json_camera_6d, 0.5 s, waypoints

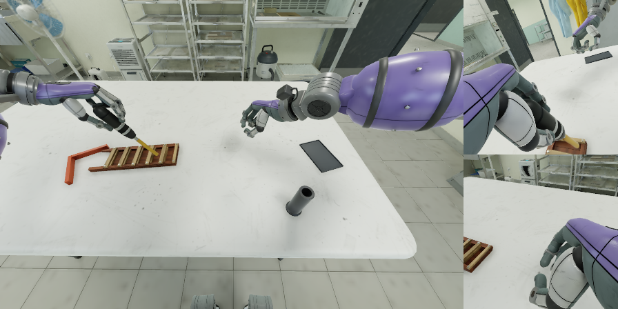R 35 -71 470, -57 64 52, -23 -73 65, 4, tips 17 33 106, 18 61 107, 7 43 74, -10 40 66. L -317 -91 420, 39 58 72, -72 68 -15, 22, tips 15 -24 125, 24 -62 126, 7 -61 125, -11 -44 55. Base. Head 0 50. Camera 1239, 0 -64 -77
{"right": {"position": [0.035, -0.071, 0.470], "rotation": [-0.789, -0.250, -0.561, -0.229, -0.728, 0.647], "gripper": 0.004, "thumb": [0.017, 0.033, 0.106], "index": [0.018, 0.061, 0.107], "middle": [0.007, 0.043, 0.074], "ring": [-0.010, 0.040, 0.066]}, "left": {"position": [-0.317, -0.091, 0.420], "rotation": [0.569, 0.460, -0.682, -0.722, 0.676, -0.146], "gripper": 0.022, "thumb": [0.015, -0.024, 0.125], "index": [0.024, -0.062, 0.126], "middle": [0.007, -0.061, 0.125], "ring": [-0.011, -0.044, 0.055]}, "base": [0.000, 0.000, 0.000], "head": [0.000, 0.873]}

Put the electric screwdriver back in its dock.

{"right": {"position": [0.157, -0.062, 0.453], "rotation": [-0.852, -0.077, -0.518, -0.325, -0.698, 0.638], "gripper": 0.005, "thumb": [0.017, 0.033, 0.106], "index": [0.018, 0.062, 0.108], "middle": [0.007, 0.043, 0.075], "ring": [-0.010, 0.041, 0.066]}, "left": {"position": [-0.213, -0.096, 0.365], "rotation": [0.457, 0.568, -0.685, -0.835, 0.538, -0.112], "gripper": 0.007, "thumb": [0.017, -0.047, 0.118], "index": [0.022, -0.051, 0.121], "middle": [0.005, -0.049, 0.121], "ring": [-0.011, -0.044, 0.055]}, "base": [0.000, 0.000, 0.000], "head": [0.000, 0.872]}
